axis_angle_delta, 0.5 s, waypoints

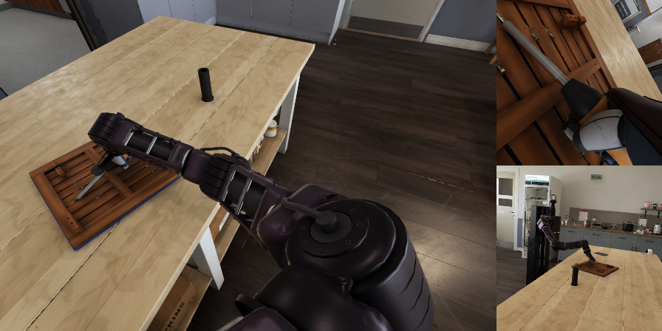R 635 -191 779, -10 -25 -96, 99 10 -12, 0, tips 31 50 88, 17 31 69, 5 25 65, -7 21 63, -18 23 64. Base. Head -51 50. Camera 100 -63 1299, 41 -50 -77, -77 -63 0

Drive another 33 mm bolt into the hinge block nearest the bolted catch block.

position: 0.0 0.3 0.0; rotation: -0.94 0.17 0.30 0.7; thumb: -0.2 1.2 -0.7; index: 0.0 0.6 -2.6; middle: 0.0 1.3 -1.9; ring: -0.1 1.4 -2.0; little: -0.1 1.0 -2.7
base: 0.0 0.0 0.0
